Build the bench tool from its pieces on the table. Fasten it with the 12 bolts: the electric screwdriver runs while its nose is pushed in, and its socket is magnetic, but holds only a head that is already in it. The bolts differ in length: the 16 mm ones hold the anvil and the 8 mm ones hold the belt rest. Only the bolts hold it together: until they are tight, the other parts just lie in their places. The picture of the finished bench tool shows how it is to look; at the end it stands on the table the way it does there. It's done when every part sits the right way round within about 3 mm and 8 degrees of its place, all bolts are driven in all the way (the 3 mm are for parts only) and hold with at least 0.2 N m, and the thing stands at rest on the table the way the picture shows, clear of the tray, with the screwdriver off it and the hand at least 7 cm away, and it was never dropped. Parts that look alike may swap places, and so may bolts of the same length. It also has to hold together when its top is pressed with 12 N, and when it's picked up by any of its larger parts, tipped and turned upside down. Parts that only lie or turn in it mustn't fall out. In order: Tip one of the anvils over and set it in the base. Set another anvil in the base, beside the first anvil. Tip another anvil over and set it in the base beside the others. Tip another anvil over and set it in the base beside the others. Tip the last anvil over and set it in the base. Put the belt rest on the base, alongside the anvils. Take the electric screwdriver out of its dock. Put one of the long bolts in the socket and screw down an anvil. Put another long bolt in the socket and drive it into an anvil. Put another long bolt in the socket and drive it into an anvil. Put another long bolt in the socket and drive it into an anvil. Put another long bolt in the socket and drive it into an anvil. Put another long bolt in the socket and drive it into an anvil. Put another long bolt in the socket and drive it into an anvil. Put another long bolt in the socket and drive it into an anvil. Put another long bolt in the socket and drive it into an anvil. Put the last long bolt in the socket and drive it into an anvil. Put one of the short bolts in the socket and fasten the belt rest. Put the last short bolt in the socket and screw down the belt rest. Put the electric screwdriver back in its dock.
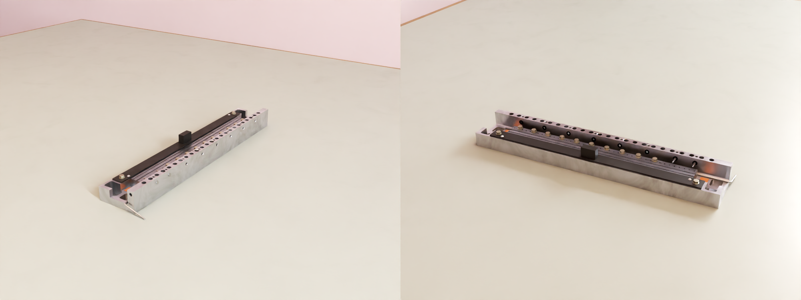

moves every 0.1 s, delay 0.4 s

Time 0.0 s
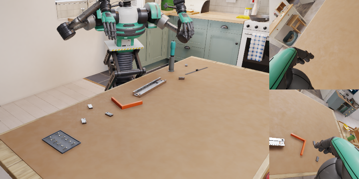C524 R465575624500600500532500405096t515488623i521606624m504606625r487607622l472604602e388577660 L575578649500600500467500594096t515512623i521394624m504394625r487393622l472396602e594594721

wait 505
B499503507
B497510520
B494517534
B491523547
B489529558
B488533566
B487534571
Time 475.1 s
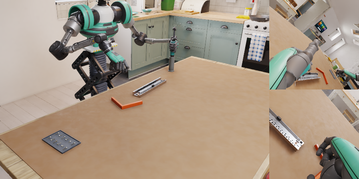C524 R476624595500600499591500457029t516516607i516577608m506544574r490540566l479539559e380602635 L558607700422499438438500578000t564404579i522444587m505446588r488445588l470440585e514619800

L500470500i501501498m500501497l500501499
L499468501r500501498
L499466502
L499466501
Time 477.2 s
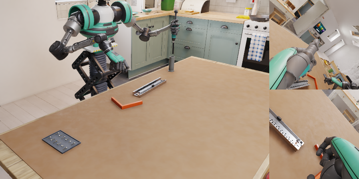C524 R476624595500600499591500457029t516516607i516577608m506544574r490540566l479539559e380602635 L559575700422500437437500578000t564404579i523446586m505449586r488449586l470442583e523610802

Li500501498
Lr500501498
Lm500501497
Li500501497
Lr500501498l500501499
hold
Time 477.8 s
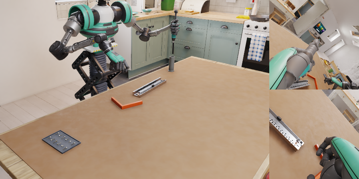C524 R476624595500600499591500457029t516516607i516577608m506544574r490540566l479539559e380602635 L559575700422500437437500578000t564404579i522446586m505449586r488450586l470442583e523610802

hold
Li500501497
Lr500501498
hold
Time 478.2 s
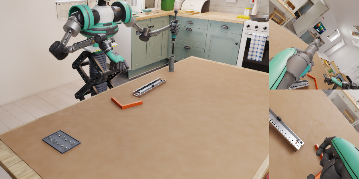C524 R476624595500600499591500457029t516516607i516577608m506544574r490540566l479539559e380602635 L559575700422500437437500578000t564404579i522447586m505450586r488450585l470443583e523610802

hold
hold
hold
hold
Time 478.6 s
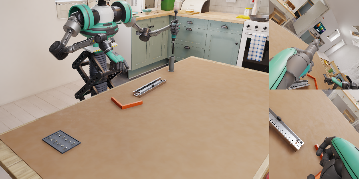C524 R476624595500600499591500457029t516516607i516577608m506544574r490540566l479539559e380602635 L559575700422500437437500578000t564404579i522447586m505450586r488451585l470443582e523610802

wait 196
L501499500
L507499494
L515499487
L522499480
L525501477
L522500480r500501498e514491478
L515499486
L508498493
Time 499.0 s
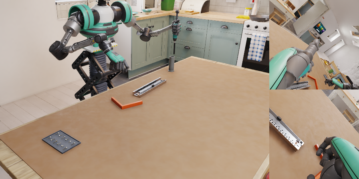C524 R476624595500600499591500457029t516516607i516577608m506544574r490540566l479539559e380602635 L563575696422500437437500578000t564404579i522447586m505450586r488451585l470443582e528609796

L502499498m500501497
hold
hold
Li500501497
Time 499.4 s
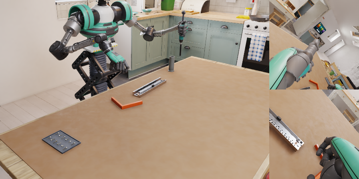C524 R476624595500600499591500457029t516516607i516577608m506544574r490540566l479539559e380602635 L572576689422500438438500578000t564404579i522447586m505450586r488451585l470443582e532606788

hold
hold
hold
B500499500
B502494500
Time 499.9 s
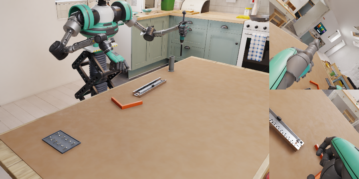C524 R476624595500600499591500457029t516516607i516577608m506544574r490540566l479539559e380602635 L572576689422500437437500578000t564404579i522447586m505450586r488451585l470443582e532606788

B505487500
B509479500
B512471499
B514463499
B516457499
B519452499
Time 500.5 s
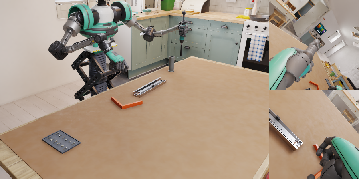C524 R475623592499600498591500457029t516516607i516577608m506544574r490540566l479539559e379602630 L571576686422500437437500578000t564404579i522447586m505450586r488451585l470443582e530606782

B521446499
B522442499
B524438498
B525436498
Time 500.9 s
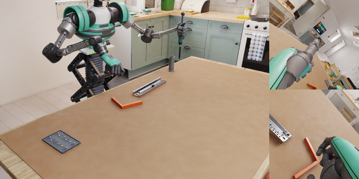C524 R468624574499600499590500457029t516516607i516577608m506544574r490540566l479539559e372602612 L564576668422500437437500578000t564404579i522447586m505450586r488451585l470443582e524606764

B525434499
B525434499
B526435499
B525437498
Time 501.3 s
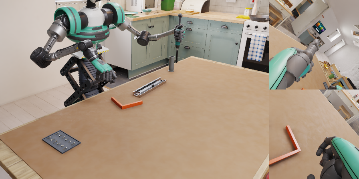C524 R457624544500600499590500457029t516516607i516577608m506544574r490540566l479539559e362602585 L553576637422500438438500578000t564404579i522447586m505450586r488451585l470443582e515606737

B524439498
B522442499
B520446499
B518452499
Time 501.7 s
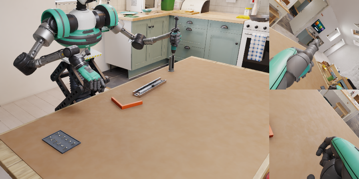C524 R447624519500600499590500456029t516516607i516577608m506544574r490540566l479539559e351602557 L544576611422500438438500578000t564404579i522447586m505450586r488451585l470443582e504606708

B517458499
B514465499
B511472499
B508480500
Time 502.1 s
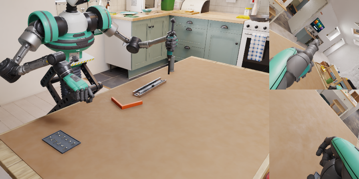C524 R437624494500600499590500456029t516516607i516577608m506544574r490540566l479539559e342602534 L534576586421500438438500579000t564404579i522447586m505450586r488451585l470443582e496606684

B505487500
hold
hold
hold
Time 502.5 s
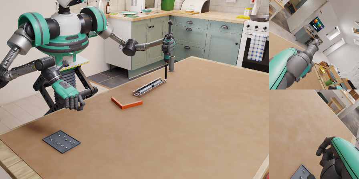C524 R432624478500600499590500456029t516516607i516577608m506544574r490540566l479539559e337602521 L529576570421500439439500579000t564404579i522447586m505450586r488451585l470443582e491606671

hold
hold
hold
hold
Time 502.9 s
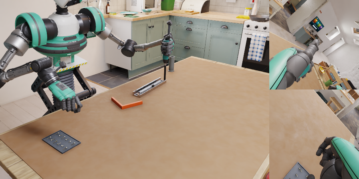C524 R431624477500600499590500456029t516516607i516577608m506544574r490540566l479539559e336602520 L528576570421500439439500579000t564404579i522447586m505450586r488451585l470443582e491606669

hold
hold
hold
hold
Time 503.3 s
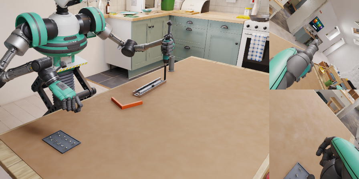C524 R431624477500600499590500456029t516516607i516577608m506544574r490540566l479539559e336602520 L528576569421500439439500579000t564404579i522447586m505450586r488451585l470443582e491606669

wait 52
R498501501500502500500t500502499i500499500 L496498497
R495505501500505499500 L488497491
R492511502500509497500t501505499i501495500 L479496484501500500500r500501498
R490516505500514496500t501505499i501495499m500500499 L470494478
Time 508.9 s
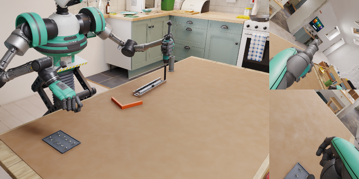C524 R431624477500600499590500456029t516516607i516577608m506544574r490540566l479539559e336602520 L528576570421500439439500579000t564404579i522447586m505450586r488451585l470443582e491606670

R488519506500517496500t501511497i502490496m500500497r500500498l501501498 L464492475501499500500
R487520508500517496500t502519494i503483492r500500497 L462491473501499500500
R487520509499517496500t501517495i502485494m500500497r500500497l501500497 L462491472501499500500m500501497
R487521508499517496500t502517494i502486495m500500497r500500497l500500498 L461491472501499501500
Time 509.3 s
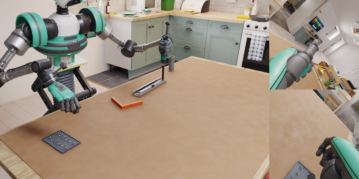C524 R429628478503600499583497444022t517521606i517573607m506544574r490540566l479539559e332604524 L520574563421500439439499579000t564404579i522447586m505450586r488452585l470443582e490608669

R487521507500518496500t501509498i501493500m500500497r500500497l500500498 L462492473
R487521507500518496500t502509498i501493500m500500497r500500497l500500498 L464493474501500500500e503497490
R486522506500517497500i501492499m500500497r500500497l500501498 L469494477m500501496
R485524505500516497500t501510495i501490497m500500497r500501497l500501498 L477495483501499500500r500501498
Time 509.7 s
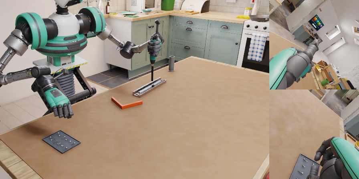C524 R423637482509600497565491425000t518541600i520555600m506544570r490540562l479539556e325610533 L504571551422500438438497578000t564404579i522447586m505451586r488452585l470443582e489609666

R486524503500513497500t499492503i499505504m500500506r500500504l500499504 L485497490
R489521500t499492503m500500506l500499504 L493498496
R493515499499502500500m500500506 Li500501497
R497507499i499502501m500500503r500500502l500500502
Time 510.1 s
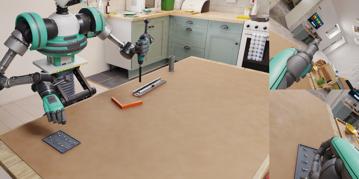C524 R417647484514599494543488411000t518543603i520554604m507544566r490540559l479541553e323616544 L491569541422499438438496578000t564404579i522448585m505451585r488452585l470443582e490609661

Rr500500502 Lr500501498
Rl500500502
Rr500501502
hold
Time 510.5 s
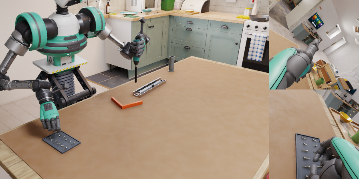C524 R414654484515599493537487408001t517536606i519559608m507543573r491540563l479539557e322618549 L489568539422499437437496578000t564404579i522448585m505451585r488452585l470443582e490609661

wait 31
R500501501
R501503501
R503504501
R504503500
R504503501
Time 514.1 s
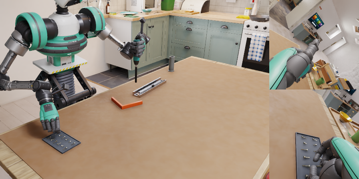C524 R414654484515599492538487408001t517535606i518559608m507543574r491541566l479539560e322618549 L489568539422500437437496578000t564404579i522448585m505451585r488453584l470443582e490609661

R504504501
R503504501
R501504501
R500504501
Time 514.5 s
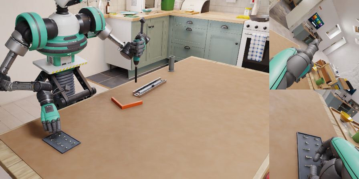C524 R415655484515599492538487408001t517535606i518559608m507543574r491541566l479539560e323619549 L489568539422500437437496578000t564404579i522448585m505451585r488453584l470443582e490609661

R500504501
R499503500
R499503500
R500503500
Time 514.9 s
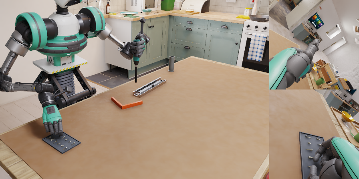C524 R417658484515599492538487408001t517535606i518559608m507543574r491541566l479539560e324620549 L489568539422500437437496578000t564404579i522448585m505451585r488453584l470443582e490609661

R500503500
R500502500
R500501500
R500499500
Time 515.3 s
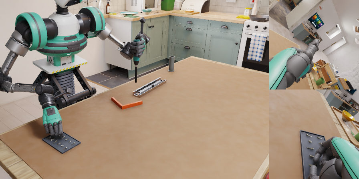C524 R416659484515599492538487408001t517535606i518559608m507543574r491541566l479539560e324620550 L489568539422500437437496578000t564404579i522448585m505451585r488453584l470443582e490609661

hold
hold
hold
hold
hold
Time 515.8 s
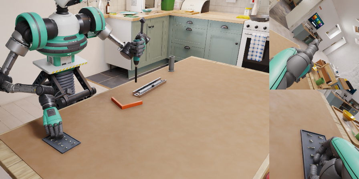C524 R417659484515599492538487408001t518535606i518559608m507543574r491541566l479539560e324620550 L489568539422500437437496578000t564404579i522448585m505451585r488453584l470443582e490609661

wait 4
R499500500
R499501500
hold
R500501501
Rt500504500i500495500
hold
Ri501495500
Ri501495500
Rt500502501
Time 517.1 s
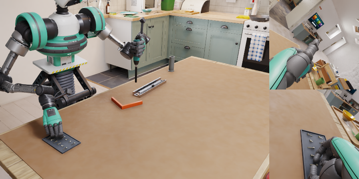C524 R417660484515599493538487408000t518536606i518558608m507543574r491541566l479539560e324620550 L489568540422500437437496578000t564404579i522448585m505451585r488453584l470443582e490609661

R500501500t500503500
Rt500502498i500497498
Rt501503497i501496497m500500499r499500498l500500498
Rm500500498r499500497
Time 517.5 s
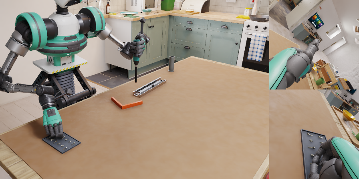C524 R417660484515599492538487408000t518539607i519552608m507543574r491541566l479539560e324620550 L489568540422500437437496578000t564404579i522448585m505451585r488453584l470443582e490609661

R499500500t501504498i501495497m500500497r500500497l500500497
Rt500505498m500500497r500500497
R500500500t501506497i501494496m500500497
Rr500501498l501501499
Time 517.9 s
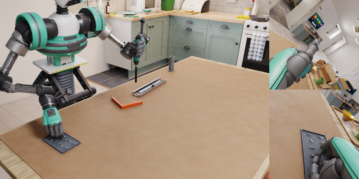C524 R417660484515599492538487408000t518539606i520552608m507543573r490541564l478539558e324620550 L489568539422500437437496578000t564404579i522448585m505451585r488453584l470443582e490609661

Rt501507496i500493495l501501499
Rt501508496i500492495m500500499l500501499
R500501500r500500499l500500499
Rt502509495i502491495m500501498l500500499
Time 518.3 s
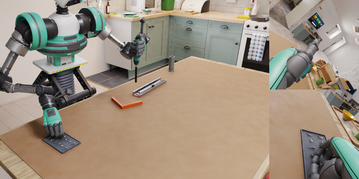C524 R417660484515599492538487408000t518539606i521552608m507543569r490541561l479540556e324620550 L489568540422500437437496578000t564404579i522448585m505451585r488453584l470443582e490609661

Rt502510494i502490494r500500499
Rr500501499l500500499
Rt502511494i502489493m500500499r500501498
Rt502512493l500500499
Ri502488492m500500499
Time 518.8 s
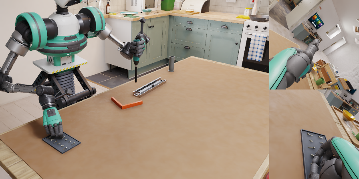C524 R417660484515599492538487408000t518539606i519552608m507544567r490541560l479541554e324620550 L489568540422500437437496578000t564404579i522448585m505451585r488453584l470443582e490609661

Rt502513492
Rm500500499r500500499l500501499e522522530
Rt502514491i502487491m500500499
Ri503486491m500500499
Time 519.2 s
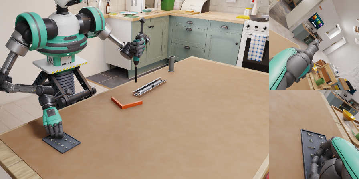C524 R417660484515599492538487408000t518539606i520552608m507544566r490542558l478541553e324620550 L489568540422500437437496578000t564404579i522448585m505451585r488453584l470443582e490609661

Rt503515490i503486490m500500499r500501499
R499499500t503516490i503485490l501500499
R499496500i504485489m500501499
R500492500r499500499l500500499
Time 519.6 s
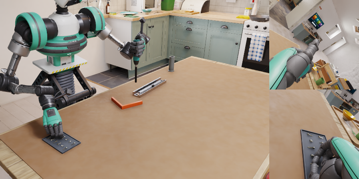C524 R417660484515599492538487408000t518539606i520552608m507544565r490542558l478541552e330626558 L489568540422499437437496578000t564404579i522448585m505451585r488453584l470443582e490608661

R500488500t503517489m500500499
R500488500
R500489500
R499493500
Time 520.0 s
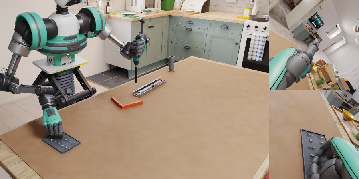C524 R416659484515599493538487408000t517539606i519551608m507545564r490543557l479541552e329626557 L489568539422500437437496578000t564404579i522448585m505451585r488453584l470443582e490609661

hold
hold
hold
hold
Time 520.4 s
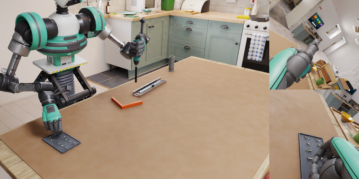C524 R417654484515599492538487408000t517539606i519551608m507545563r489543556l478542551e329625556 L489568539422500437437496578000t564404579i522448585m505451585r488453584l470443582e490608661

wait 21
R500499500
hold
hold
hold
hold
hold
hold
hold
hold
hold
hold
hold
hold
hold
hold
hold
hold
L500499500
R500491501 L505500499500502499500
R500480502500499500500 L512501498500505499500
R508478506497497502500 L522502497500509500500
R517482510494495503500 L529502496500512500500
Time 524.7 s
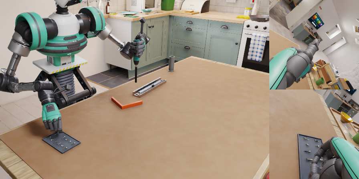C524 R416654484515599493538487408000t517539606i519551608m507545563r489543556l478542551e329625556 L489568539422500437438496578000t564404579i522448585m505451585r488453584l470443582e490608661

R521489512492493504500 L532502495500513499500
R521494513491492504500 L531503493500513499500r500501497l500501499
R520497513491492503500 L521508495500509499500
R520498514491493503500 L509512499500504499500
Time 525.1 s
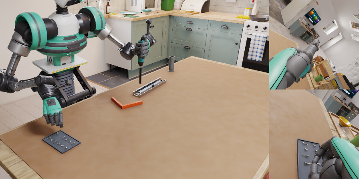C524 R421645487513598487543483411000t517539606i519551608m507545563r489543556l478542551e331625554 L499570538414499449449496586000t564404579i522448585m505452585r488453584l470443582e490607653

R521497514491493504500 L502510501
R521496513491492504500 Li500501497
R522497513491492503500
R523499513492492503500
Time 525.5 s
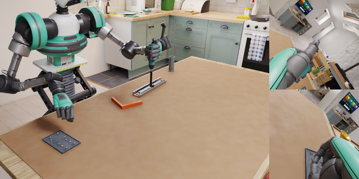C524 R430644492509596475554474420000t517539606i519551608m507545563r489543556l478542551e334626552 L507574537409499460460497591000t564404579i522448585m505452585r488453584l470444582e492602643

R523499513492493503500e512502494 L500499500
R522498513491493504500
R522498514491492504500
R523498514491492503500
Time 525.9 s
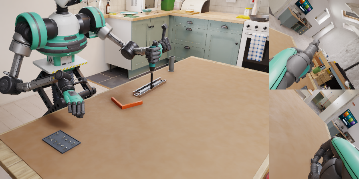C524 R438643497507593465563468429000t517539606i519551608m507545563r489543556l478542551e339627551 L507574537409499459459497591000t564404579i522448585m505452585r488453584l470444582e492603643

R522499513491492503500
R521499511491493504500
R521499510491493504500
R521498512492492503500
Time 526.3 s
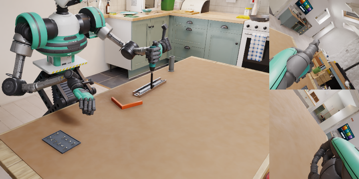C524 R450642503507587452573463443000t517539606i519551608m507545563r489543556l478542551e345628549 L507574537409499459459497591000t564404579i522448585m505452585r488453584l470444582e492603643

R521497513492492503500
R522496513491492504500
R522497513491492504500
R522497513491493503500
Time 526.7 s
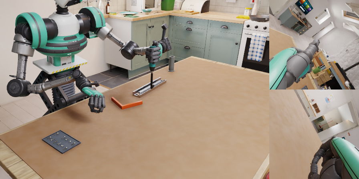C524 R458642506507582443580461455000t517539606i519551608m507545563r489543556l478542551e351629548 L507574537409499459459497591000t564404579i522448585m505452585r488453584l470444582e492603643

R521498513491493503500t503517488
R521498513492492504500e515498495
R521498513492492504500
R522498513491492503500
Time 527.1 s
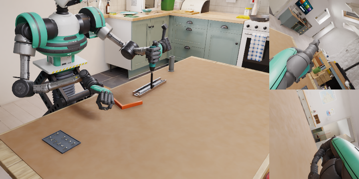C524 R469640512510572432587461471000t517539606i519551608m507545563r489543556l478542551e358629548 L507574537409499459459497591000t564404579i522448585m505452585r488453584l470444582e492603643

R521498513491492503500
R520499513491493504500
R520499513491493504500
R521499513492492503500
